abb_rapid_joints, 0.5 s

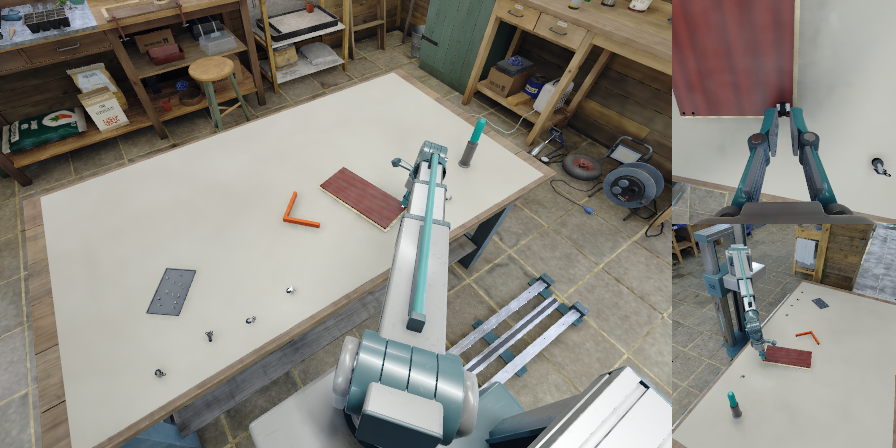R joints 49 78 128 89 9 -74 -69, 523 -488 48, 16 5 -99, 31 -95 0, 12. Torso joints 680. Base. Camera 18 130 902, 51 -33 -79, -54 -84 0
MoveAbsJ [48.9,78.2,127.6,89.0,9.5,-74.1,-69.1], vmax, fine, tool0;
g_MoveTo 12.4;
Set_torso [680.0];
Set_base [0.0,0.0,0.0];

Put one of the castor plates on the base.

MoveAbsJ [48.8,77.1,129.7,91.2,9.6,-73.1,-70.5], vmax, fine, tool0;
g_MoveTo 13.8;
